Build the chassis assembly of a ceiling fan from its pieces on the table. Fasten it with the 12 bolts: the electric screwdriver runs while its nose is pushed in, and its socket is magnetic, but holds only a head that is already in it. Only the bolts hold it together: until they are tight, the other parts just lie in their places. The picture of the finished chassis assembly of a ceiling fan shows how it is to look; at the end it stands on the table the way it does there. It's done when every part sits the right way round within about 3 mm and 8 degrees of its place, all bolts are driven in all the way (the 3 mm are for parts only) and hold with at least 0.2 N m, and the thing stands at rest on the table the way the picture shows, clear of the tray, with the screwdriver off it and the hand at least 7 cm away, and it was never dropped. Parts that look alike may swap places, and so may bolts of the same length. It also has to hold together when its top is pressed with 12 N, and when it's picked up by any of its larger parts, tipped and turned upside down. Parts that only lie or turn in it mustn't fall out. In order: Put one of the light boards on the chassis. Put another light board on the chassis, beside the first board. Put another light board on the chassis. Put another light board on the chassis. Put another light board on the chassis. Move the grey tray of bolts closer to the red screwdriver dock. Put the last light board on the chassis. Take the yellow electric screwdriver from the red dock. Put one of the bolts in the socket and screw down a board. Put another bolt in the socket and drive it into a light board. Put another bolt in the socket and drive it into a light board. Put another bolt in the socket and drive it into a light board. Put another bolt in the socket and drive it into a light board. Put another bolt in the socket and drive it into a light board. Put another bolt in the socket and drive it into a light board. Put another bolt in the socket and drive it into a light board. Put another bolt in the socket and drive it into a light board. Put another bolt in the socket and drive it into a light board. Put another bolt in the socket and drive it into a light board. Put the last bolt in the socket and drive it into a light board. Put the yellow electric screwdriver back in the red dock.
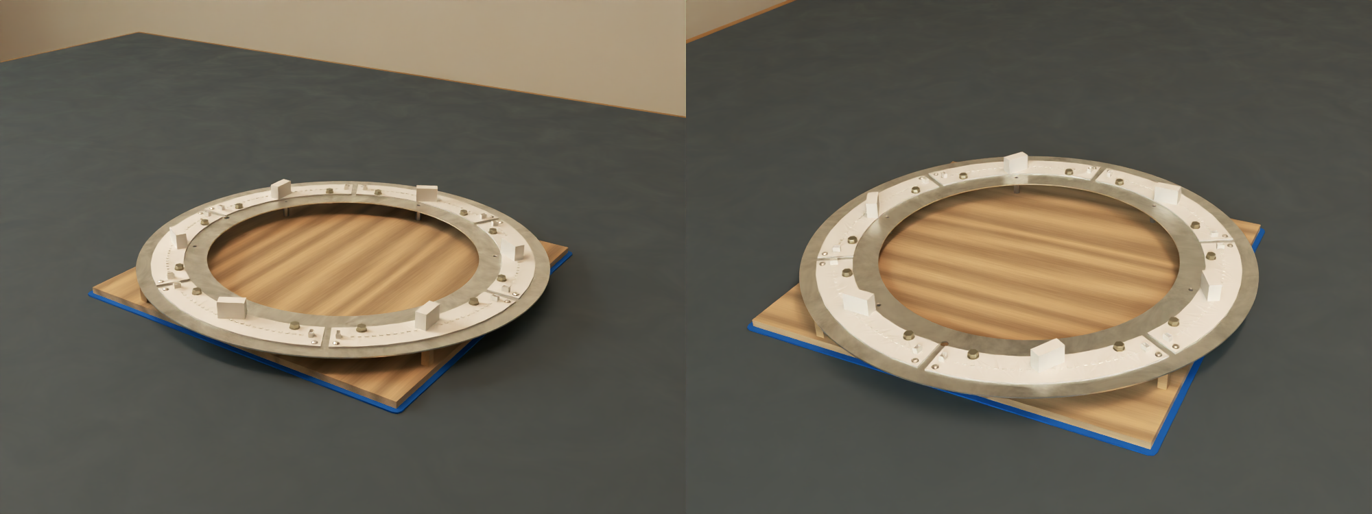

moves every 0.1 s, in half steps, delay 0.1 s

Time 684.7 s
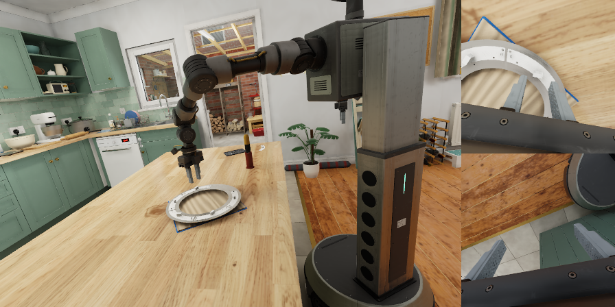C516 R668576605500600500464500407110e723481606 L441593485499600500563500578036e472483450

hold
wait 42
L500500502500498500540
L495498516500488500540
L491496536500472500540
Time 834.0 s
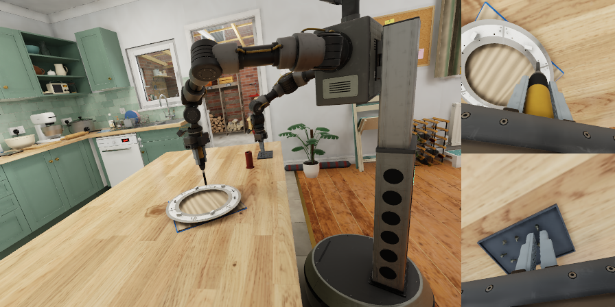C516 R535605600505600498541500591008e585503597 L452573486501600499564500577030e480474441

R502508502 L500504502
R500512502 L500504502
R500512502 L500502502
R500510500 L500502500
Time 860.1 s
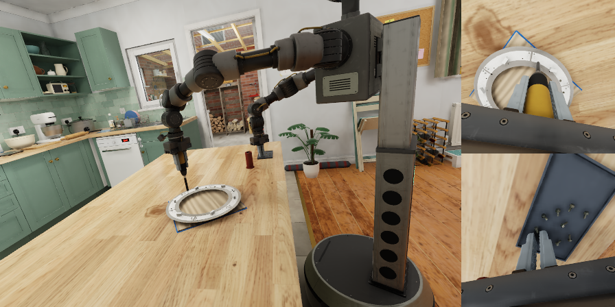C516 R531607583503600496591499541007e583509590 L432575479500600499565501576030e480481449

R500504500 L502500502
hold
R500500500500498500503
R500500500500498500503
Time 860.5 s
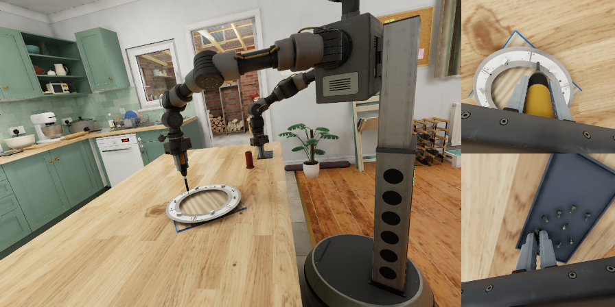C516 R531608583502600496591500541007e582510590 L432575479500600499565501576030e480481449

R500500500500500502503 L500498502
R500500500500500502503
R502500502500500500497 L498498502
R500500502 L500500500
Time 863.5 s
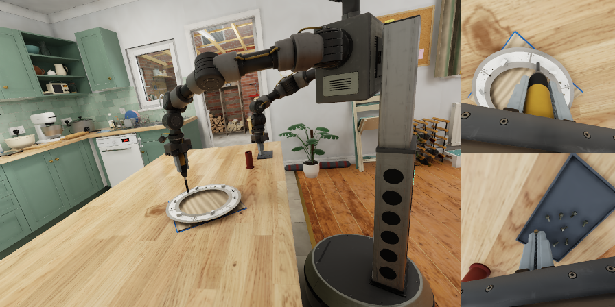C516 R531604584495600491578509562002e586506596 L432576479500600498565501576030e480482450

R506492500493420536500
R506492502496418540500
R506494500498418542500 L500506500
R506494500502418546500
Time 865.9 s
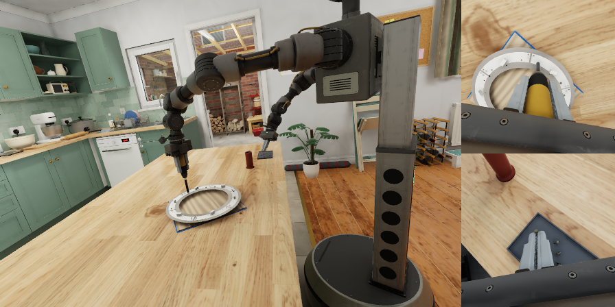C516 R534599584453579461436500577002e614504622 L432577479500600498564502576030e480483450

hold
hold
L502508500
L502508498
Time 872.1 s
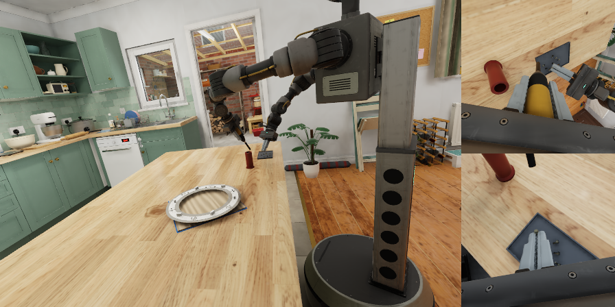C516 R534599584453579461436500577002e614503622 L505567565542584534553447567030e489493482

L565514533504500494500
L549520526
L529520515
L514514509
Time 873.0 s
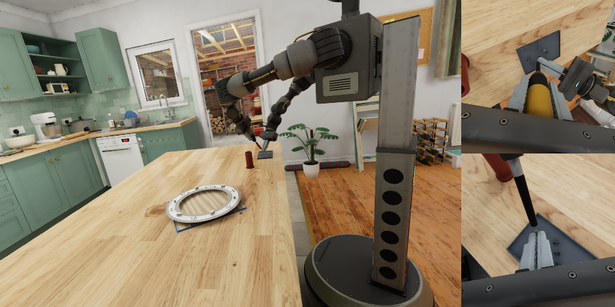C516 R534599584453579461436500577002e614503622 L519572572544582536551444565030e494500487

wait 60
L500500500
L502502502
L504506502
L506508502
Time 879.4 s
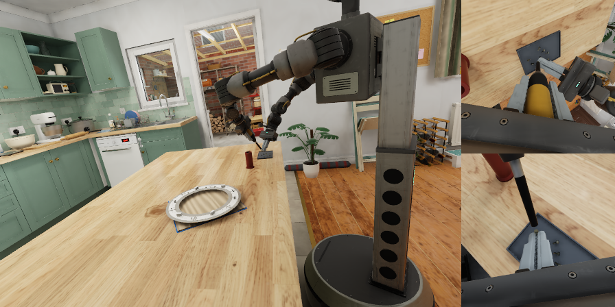C516 R534599584453579461436500577002e614504622 L519573572544582536551444565030e494500487

R500498500 L506506502
L506504502
L504504502
L504502502
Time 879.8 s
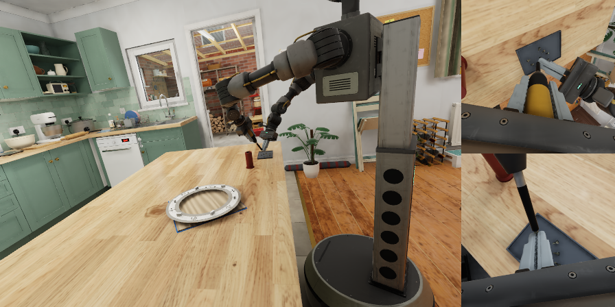C516 R534599584453579461436500577002e614503622 L520574573544582536551444565030e495502488

L504502502
L506504502
L504506502
R498496498500500502500 L504506504
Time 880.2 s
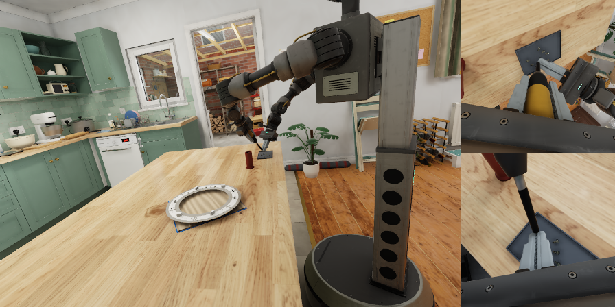C516 R534600584453579461436500577002e614503622 L521575574544582536551444565030e495502489

L506508504
L506508504
hold
hold
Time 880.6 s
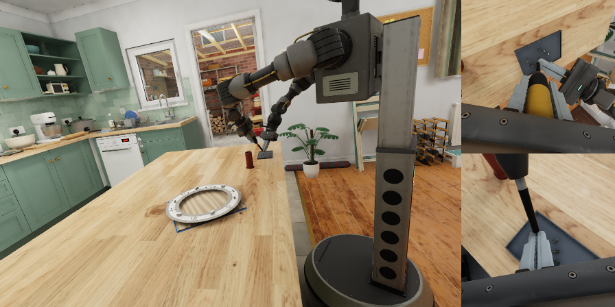C516 R534600585453580462437500577002e614504622 L521576574545582536551444565030e496502490

hold
hold
hold
L502500500
L500500500
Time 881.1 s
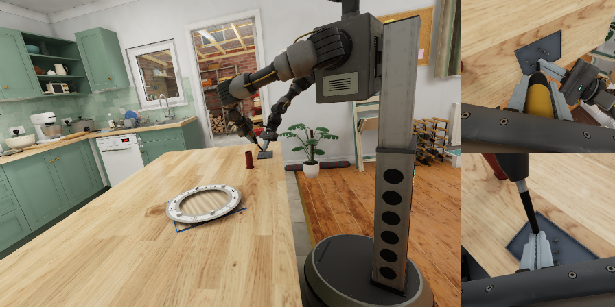C516 R534600585453580462437500577001e614504622 L521576574545582536551444565030e496503490

hold
hold
L502502502500500500500
R498494496
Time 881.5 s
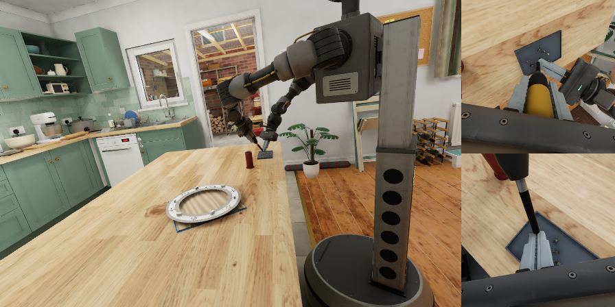C516 R534600585453579462436500577001e614503622 L521576574545582536551444565030e496502489

hold
hold
hold
hold
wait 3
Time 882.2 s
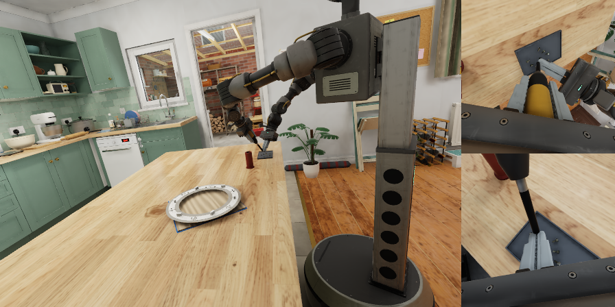C516 R534600585453579462437500577001e614503622 L521576574545582535551444565030e496502490

hold
hold
hold
hold
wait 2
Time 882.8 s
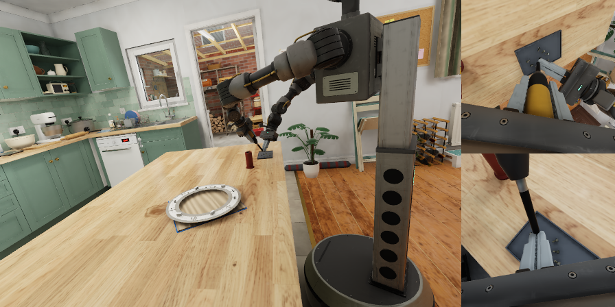C516 R534600585453579462436500577001e614503622 L521576574545582535551444565030e496502490

hold
hold
L502498498
R498494496498498502514 L502494496
R496496496500500502512 L502492496
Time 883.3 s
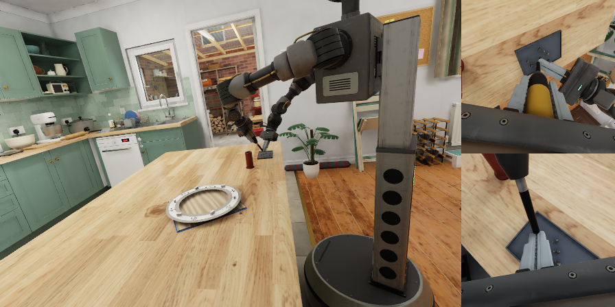C516 R534600584453579461436500577001e614503622 L521576574545582536551444565030e496502489

R498498498500500502500
hold
hold
hold
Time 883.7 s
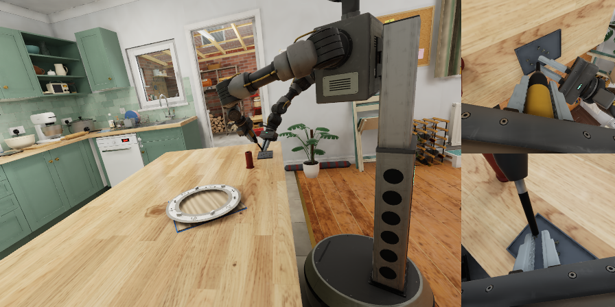C516 R534599584452579461436499577013e614504622 L521575574545582536551444565030e495502489

hold
R500500500498506494500 L496494498
R500502502497516484500 L492490494
R498506504493534470500 L477486485500500502500
R498508506492552456500 L457482476498500504500
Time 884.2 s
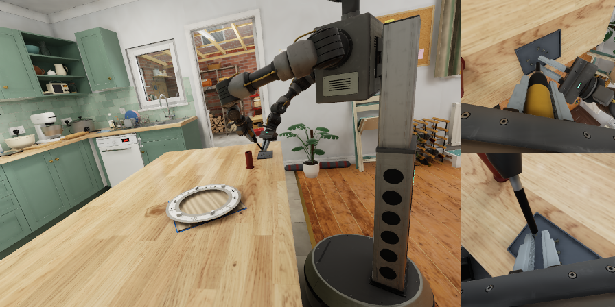C516 R534600584455581462441504580013e613503622 L520574573545582536551444565030e495502488

R500510506492566448500 L435484465494500506500
R498510508494576444500 L418490455492500510500
R500512510500580446500 L410494446492500512500
R500510510506582450500 L408496444492500512500e485462481
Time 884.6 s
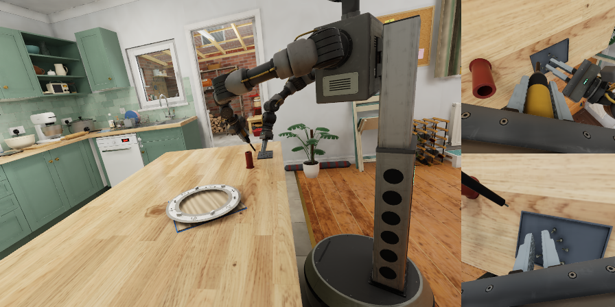C516 R533602586474594476498524597013e600502613 L505571565540586532554450568030e490495483

R502510508510582454500 L408496442490500512500
R502508508514578459500 L406496440490500512500
R502508506513566467500 L409498436492500512500
R502506504513546479496 L413496432492500512500
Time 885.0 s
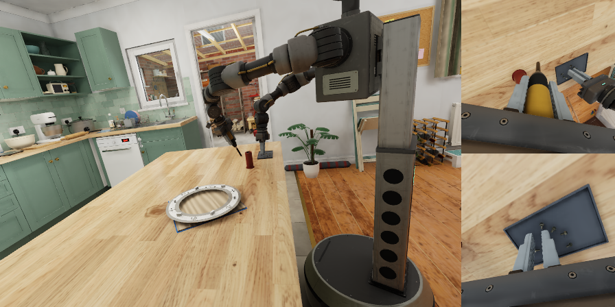C516 R533604588494599490553511584013e590504602 L487571553533591526557459571030e489489481

R502504502508526488500 L415496428490500512500
L421494431490500512500
R502498502502502498500 L425492433492500510500
L427494429492500510500
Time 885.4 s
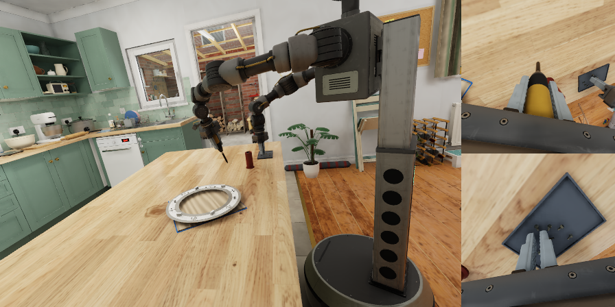C516 R534605589503600496571500570008e584505594 L466570536525595519561470573030e487484477

L433496423494500508500
L437496415496500508500
L440494411496500508500
L440494411494500508500
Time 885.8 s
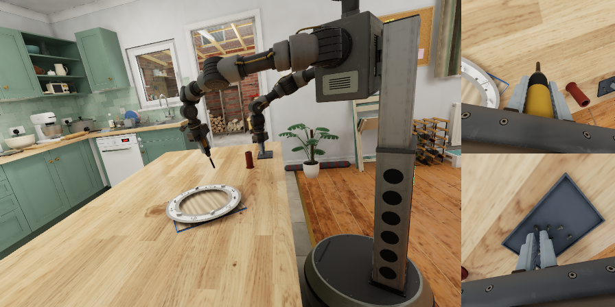C516 R534605589504600497571499570008e584505594 L453570521520597515562476575030e485482472

L440496409492500510500
L444500406490500510500
R500500500 L446500404490500512500
L446498400492500512500
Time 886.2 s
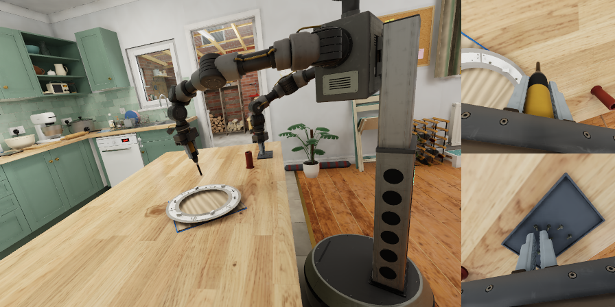C516 R534605589504600497571499570008e584505594 L440569501513599510564484576030e482481464

L452498402492500512500
L458496406490500512500
L465500422492500510500
L474510443494500508500
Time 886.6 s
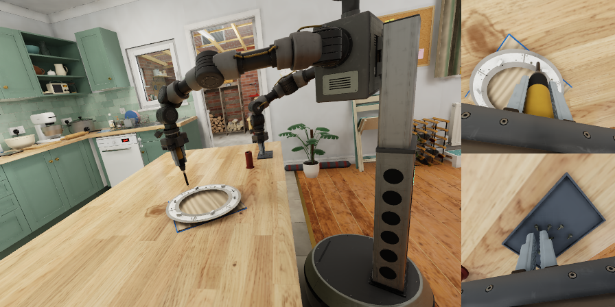C516 R533605589504600497571499570008e584505594 L429570480505600503565495576030e481480454

L486518461
L493516486498500502500
L498510496
hold
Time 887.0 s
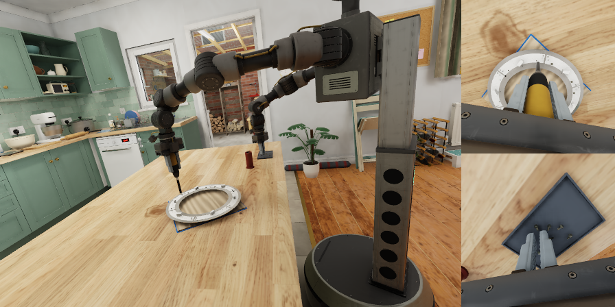C516 R533605589504600497571499570008e584505594 L425573471501600499565500576030e480483452

hold
hold
hold
hold
hold
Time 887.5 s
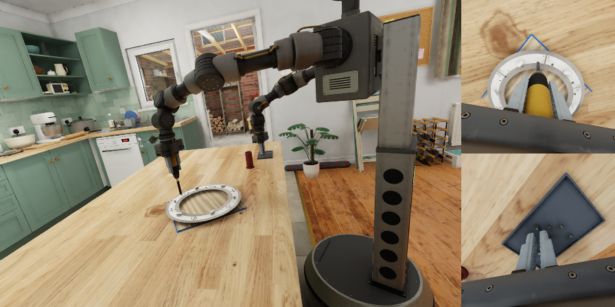C516 R533605589504600497571499570008e584505594 L425574471501600499565500576030e480483452

hold
hold
hold
hold
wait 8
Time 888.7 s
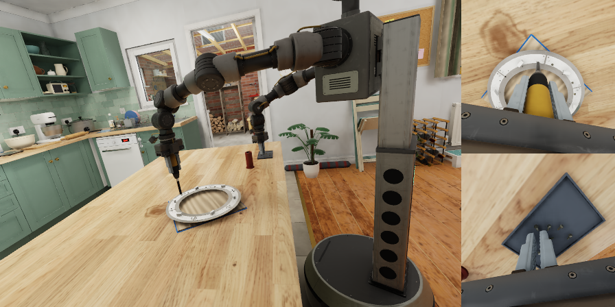C516 R533605589504600497571499570008e584505594 L425574471501600499565500576030e480483452

hold
hold
hold
hold
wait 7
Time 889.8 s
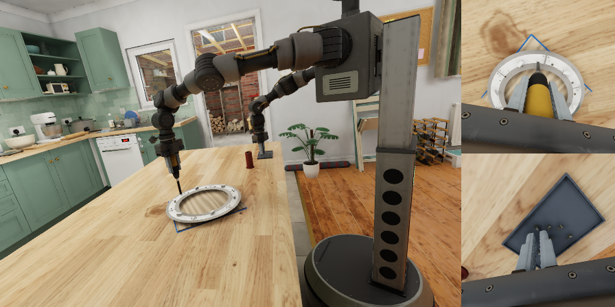C516 R533605589504600497571499570008e584505594 L425574471501600499565500576030e480483452

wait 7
R500504500 L500500500500500502500
R500508500 L500504498
R500512500 L500504496
R502514500 L500502496
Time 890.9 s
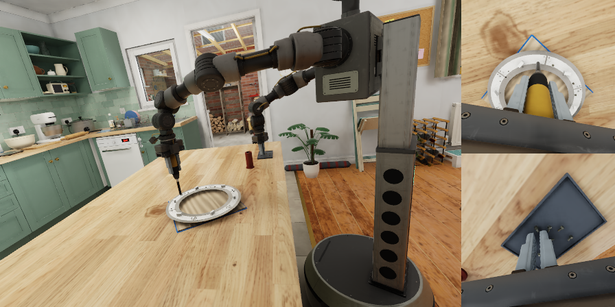C516 R533606589504600497571499570008e584506593 L425574471500600499565500576030e480483451

R502512500 L500500498
R500506498 L500500500
R500502498
R500502498500500500503 L502500500
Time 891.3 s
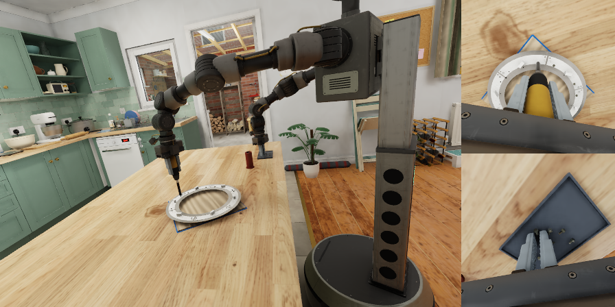C516 R533608589504600497571499570008e583507592 L425575471501600499565500576030e480484451

R500502498500500500503
R502502498498500500503 L502500500
R500502500498498502500
R500502500500498500497 L500498500
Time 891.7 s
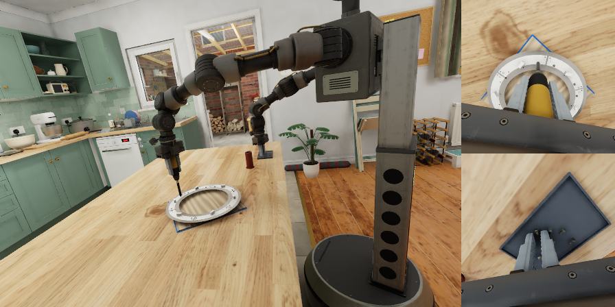C516 R533608589503600496571500570011e584507592 L425576471500600499565500576030e480484451

R500500502500496500500
R498500502500494500500 L500498498
hold
R498502502500496500500
